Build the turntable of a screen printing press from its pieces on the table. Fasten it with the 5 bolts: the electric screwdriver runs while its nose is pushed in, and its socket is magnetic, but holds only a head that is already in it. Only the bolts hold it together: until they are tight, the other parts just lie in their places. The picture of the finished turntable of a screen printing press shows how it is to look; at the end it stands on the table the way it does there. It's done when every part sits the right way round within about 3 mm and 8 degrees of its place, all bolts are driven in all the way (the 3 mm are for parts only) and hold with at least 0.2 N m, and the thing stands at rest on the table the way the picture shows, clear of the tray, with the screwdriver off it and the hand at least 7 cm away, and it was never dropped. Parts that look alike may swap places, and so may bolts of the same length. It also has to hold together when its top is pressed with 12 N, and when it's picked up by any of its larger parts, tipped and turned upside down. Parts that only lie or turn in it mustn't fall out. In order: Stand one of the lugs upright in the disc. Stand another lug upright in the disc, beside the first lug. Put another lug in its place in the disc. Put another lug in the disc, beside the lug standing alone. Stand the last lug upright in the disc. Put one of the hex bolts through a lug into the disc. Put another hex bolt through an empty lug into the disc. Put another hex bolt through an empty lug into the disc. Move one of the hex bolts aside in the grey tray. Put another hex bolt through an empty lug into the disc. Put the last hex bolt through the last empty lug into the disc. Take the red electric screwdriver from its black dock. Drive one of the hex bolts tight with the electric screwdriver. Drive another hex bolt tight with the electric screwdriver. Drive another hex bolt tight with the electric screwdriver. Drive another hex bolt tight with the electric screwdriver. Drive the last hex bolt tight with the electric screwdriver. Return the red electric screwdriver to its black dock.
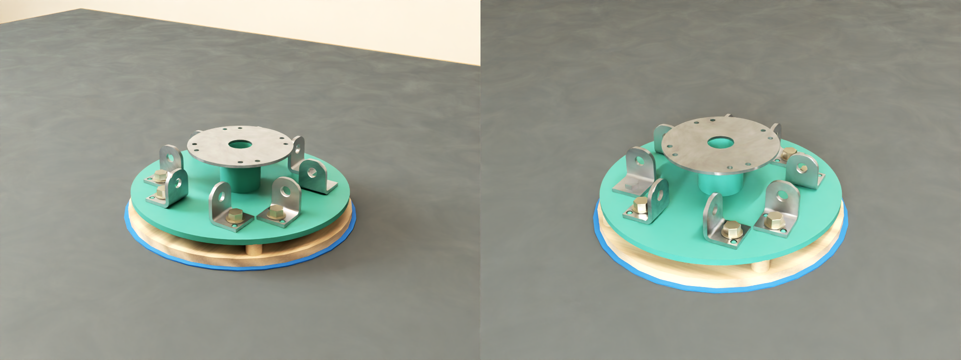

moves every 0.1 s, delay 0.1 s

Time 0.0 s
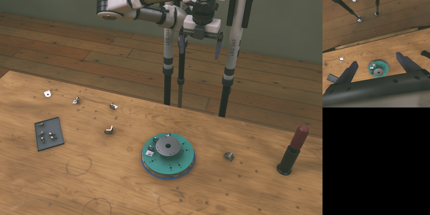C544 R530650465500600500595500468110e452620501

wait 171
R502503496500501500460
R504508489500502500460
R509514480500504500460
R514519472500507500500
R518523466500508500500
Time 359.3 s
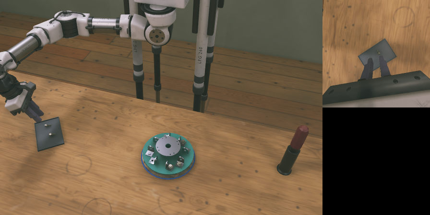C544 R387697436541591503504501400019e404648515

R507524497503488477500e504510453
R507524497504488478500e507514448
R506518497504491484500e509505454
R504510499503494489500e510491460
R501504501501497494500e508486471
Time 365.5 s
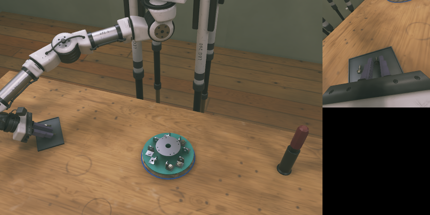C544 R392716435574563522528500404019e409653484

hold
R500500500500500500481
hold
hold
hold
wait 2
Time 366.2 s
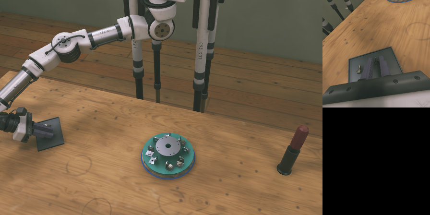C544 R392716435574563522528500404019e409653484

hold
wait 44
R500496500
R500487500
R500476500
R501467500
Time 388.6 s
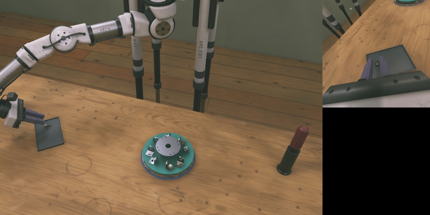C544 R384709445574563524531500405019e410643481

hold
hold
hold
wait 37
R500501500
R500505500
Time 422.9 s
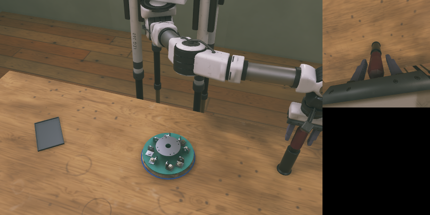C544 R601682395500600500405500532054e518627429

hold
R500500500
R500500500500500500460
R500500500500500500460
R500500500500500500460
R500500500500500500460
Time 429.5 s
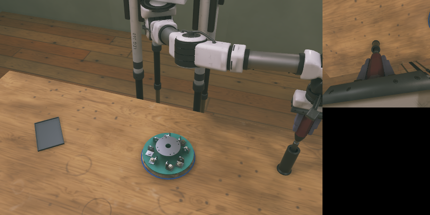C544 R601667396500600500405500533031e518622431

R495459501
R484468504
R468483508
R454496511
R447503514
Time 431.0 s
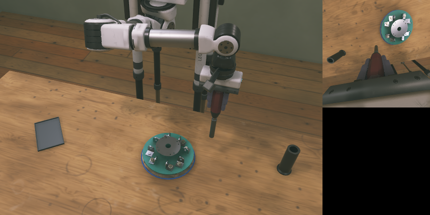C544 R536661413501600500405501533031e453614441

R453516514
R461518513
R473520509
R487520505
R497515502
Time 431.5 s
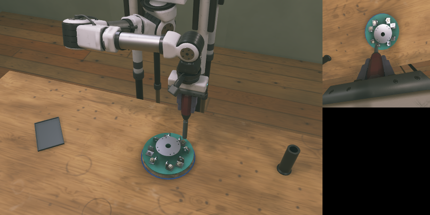C544 R516671419501600500405501533031e433620453

R500507500
hold
hold
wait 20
R500499501
R500500502
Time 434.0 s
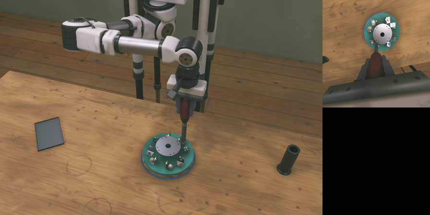C544 R516674419501600500405500533031e432622453

R500501504
R500501504
hold
hold
hold
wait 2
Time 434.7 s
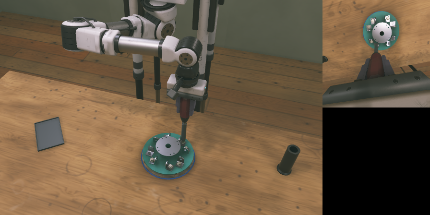C544 R516675421501600500405500533031e432622454

R500500500
hold
R500501500
R500501500
R500501501
R500501501
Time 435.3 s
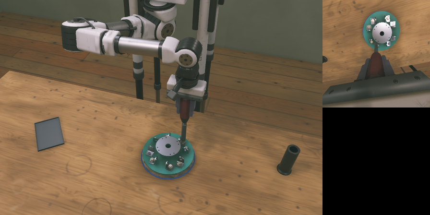C544 R516675421501600500405500532031e432623454

R500501500
R500501500
hold
R500501499
R499501498
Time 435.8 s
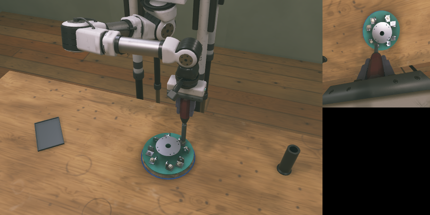C544 R516676421501600500405501532031e432623454

R499501498
R500501498
hold
R500500498
hold
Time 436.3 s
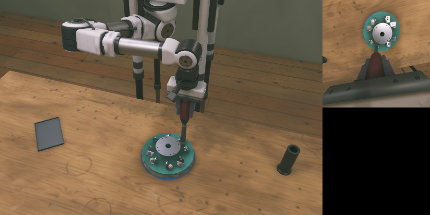C544 R516676420500600500405500533031e432623453

R500501498
hold
hold
R500499502
R500499502
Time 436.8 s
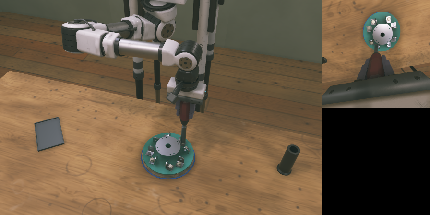C544 R515677419500600501405500533031e432623453

hold
hold
R500499501
hold
Re506464512
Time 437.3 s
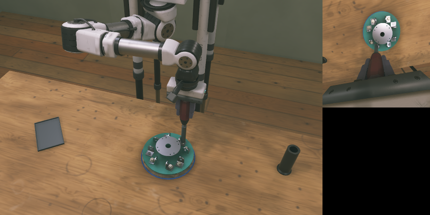C544 R516677420500600500405500533031e432623453

hold
R500500500
R500505500
R500507500
R500507500
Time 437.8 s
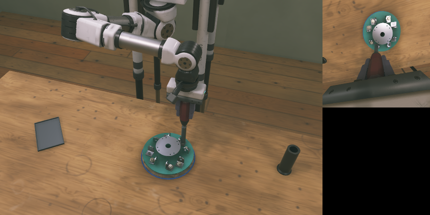C544 R515678420501600500405501533031e433615456

R500506500
R500505500
R500505500
R500506500
R500506500
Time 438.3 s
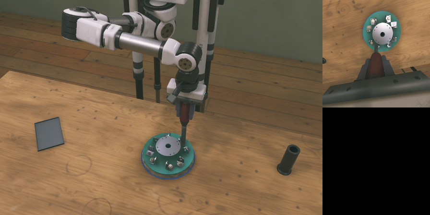C544 R516678420500600500405500533031e433615456

R500506500
R500507500
hold
hold
hold
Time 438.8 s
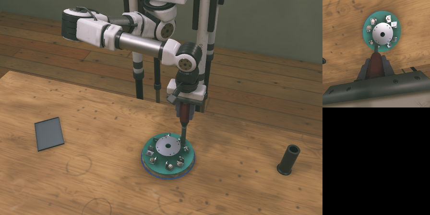C544 R516679420500600500405500533031e433615456

hold
R500506500
R500507500
hold
hold
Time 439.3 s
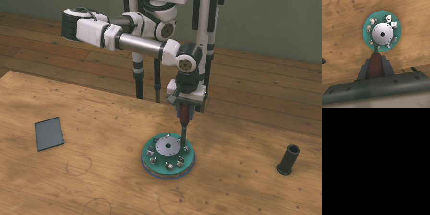C544 R516679420500600500405500533031e433615456

hold
hold
R500507500
hold
hold
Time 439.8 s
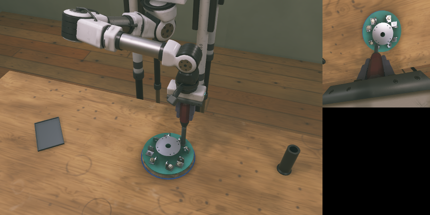C544 R516680420500600500405500533031e433615456

hold
R500507500
hold
hold
R500507500
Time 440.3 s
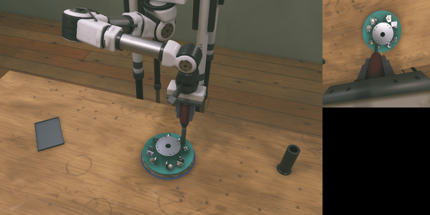C544 R516680420500600500405500532031e433615456

hold
hold
hold
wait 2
Re511464512
hold
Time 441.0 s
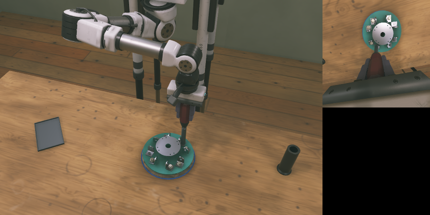C544 R516680420500600500405500532031e433615456

R500507500500500500500
R500507500
hold
hold
hold
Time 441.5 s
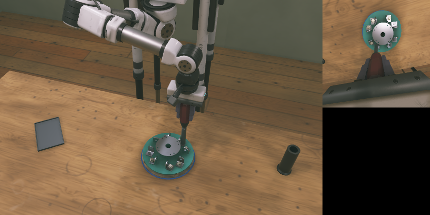C544 R516680420500600500405500532031e436606459

hold
hold
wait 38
R500503500e498506498
R500497500e495513496
R500490500e494517495
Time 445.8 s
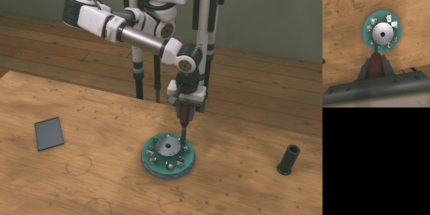C544 R516680420500600500405500532031e436606459

R500485499e494517495
R502483494e498517491
R505489488e503520485
R507496484e507518483
R506499485
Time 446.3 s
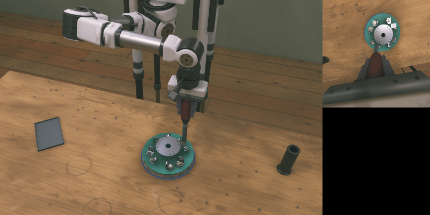C544 R517674417500600500405500532031e434616454

R504499490
hold
hold
R500500500
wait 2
R500499500
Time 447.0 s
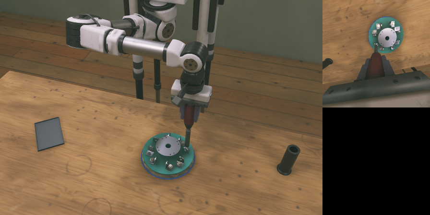C544 R518674413500600500405500532031e437618451

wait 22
R499501500
R498503500
R499504500
R500503500
R500502501
R500501501
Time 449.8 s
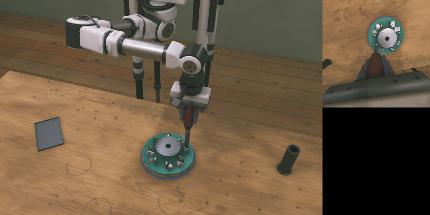C544 R518675413500600500405500532031e436619451

R500501500
R501501500
R501501500
hold
R500501500501500500500
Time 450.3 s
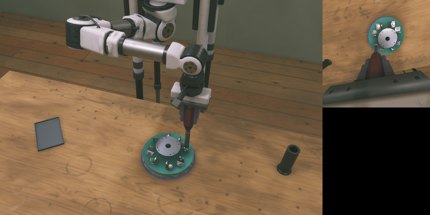C544 R518676413500600500405500532031e437619451

hold
hold
hold
Re502486505
hold
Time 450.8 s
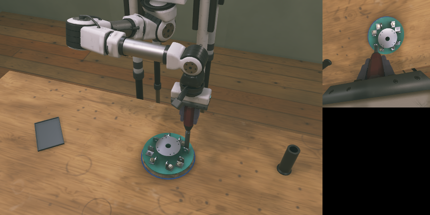C544 R518676413500600500405500532031e437619451

R500502500
R500505500
R500505500
R501505500
R500505500
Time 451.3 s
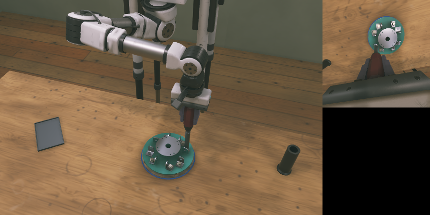C544 R518677413500600500405499532031e437616452

R500505500
hold
R500504500
R500505500
R500506500
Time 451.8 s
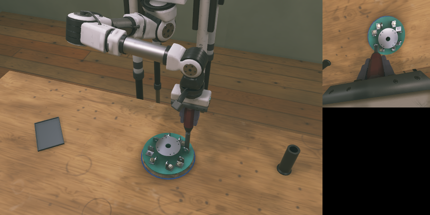C544 R518678413500600500405500532031e437616452

hold
R500505500
R500506500
hold
R499506500
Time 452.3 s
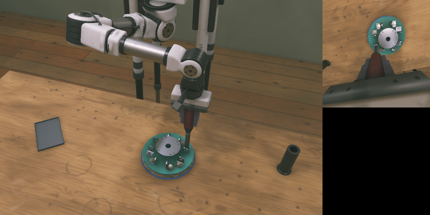C544 R518679413500600500405500532031e437616451

R499506500
R500507500
hold
hold
hold
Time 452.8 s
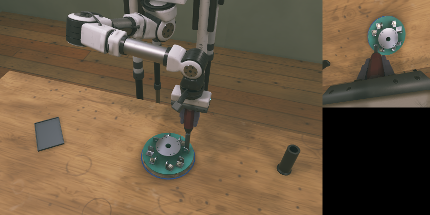C544 R519679413500600500405500532031e437616451

hold
R499507500
hold
hold
hold
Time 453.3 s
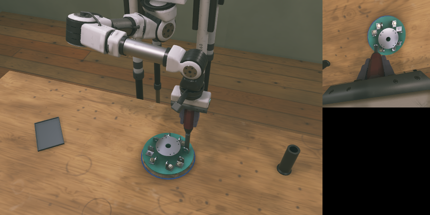C544 R518679413500600500405500532031e437617451

R500507500
hold
hold
hold
R500507500
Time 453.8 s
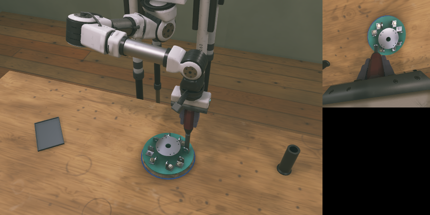C544 R518680413500600500405500532031e437617451

hold
hold
hold
hold
hold
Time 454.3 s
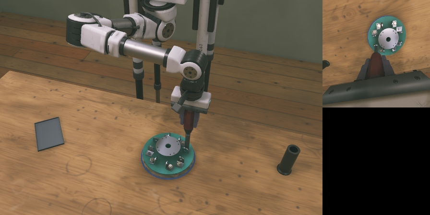C544 R518680413500600500405500532032e437617451

Re509467511
hold
hold
hold
hold
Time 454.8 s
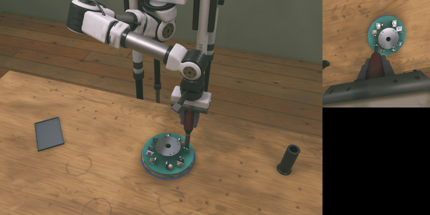C544 R519680413500600500405500532031e440608454

hold
hold
hold
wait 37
R499501500e497506498
R499493500e494512497
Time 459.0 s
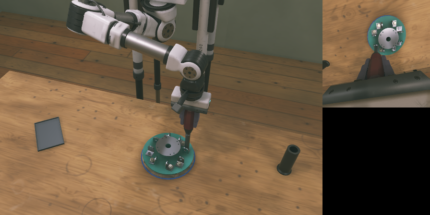C544 R518680413500600500405500532031e440608454

R499485501e494515497
R499479501e495514497
R498477497e496514495
R496479491e498515493
R492486482
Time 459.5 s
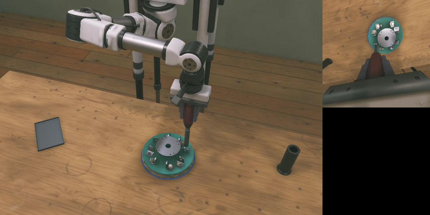C544 R518672413500600500405500532031e437615452

R489493474e501509495
R487500471
R487505471
R491509478
R496512489
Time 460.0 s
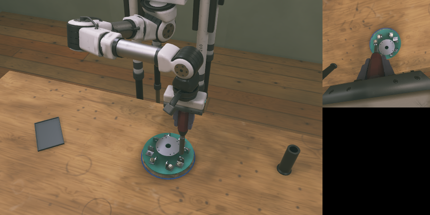C544 R512670400500600501405500532031e438620449

R499510497
hold
R500500500
hold
hold
hold
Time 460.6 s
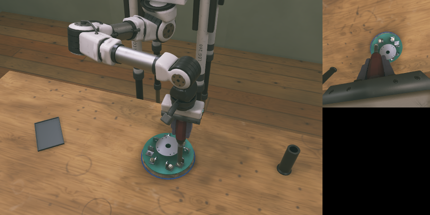C544 R511674397500600501405500532031e438622448

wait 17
R500500500
R500501500
R500503500
R500503500
R500503500
R499502500
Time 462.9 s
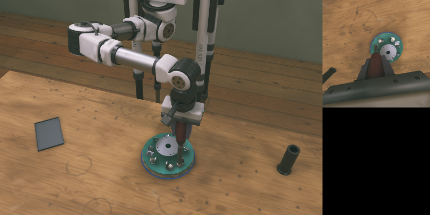C544 R511675397500600501405500532031e438623448

R499501500
R500501500
hold
R500501501
hold
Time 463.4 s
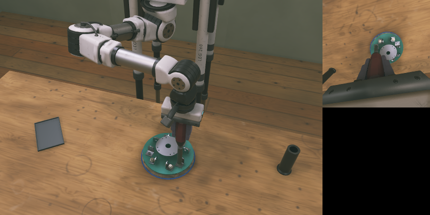C544 R511676397500600501405500532031e438623448

hold
R500501500
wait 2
Re501489503
hold
R500503500
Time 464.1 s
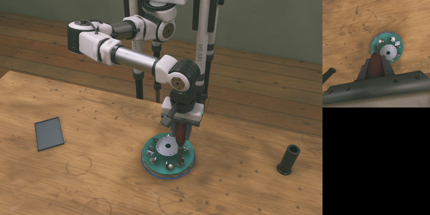C544 R511676397500600500405500532031e438621449

R500505500
R500506500
R500505500
R500505500
R499506500
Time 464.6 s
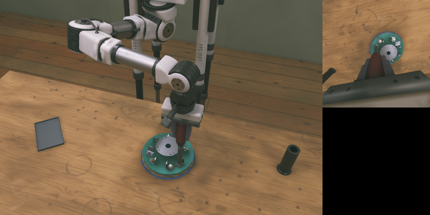C544 R511677397500600500405500532031e438621449

R500506500
R500506500
R500504500
R499505500
R499506500
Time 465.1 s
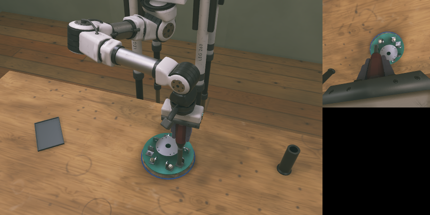C544 R511678397500600500405500532031e438621449

hold
R500506500
hold
R500506500
R500507500
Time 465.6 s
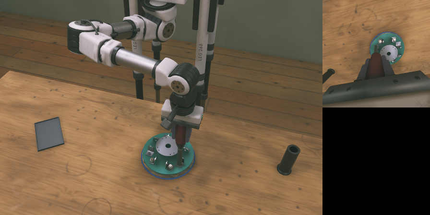C544 R511679397500600500405500532031e438622449

hold
hold
R499507499
hold
R499507500
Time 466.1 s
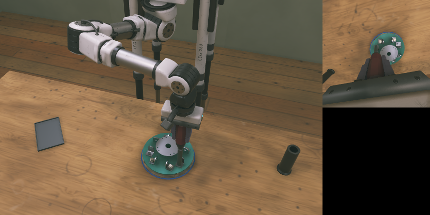C544 R511679397500600500405500532031e438622449

R500507500
R500507500
hold
R499507500
R499507500
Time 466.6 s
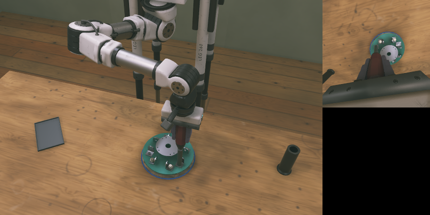C544 R511680397500600500405500532031e438622449

hold
R500508500
hold
hold
hold
